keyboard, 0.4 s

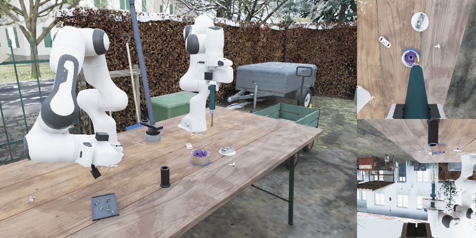R -217 369 834, 82 24 52, -54 0 84, 2. L 170 232 1253, 0 100 0, 76 0 -65, 28. Camera 1387, 0 30 95, 100 0 0

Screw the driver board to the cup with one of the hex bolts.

R> d64 r46 w35 e2 x2 L> x28
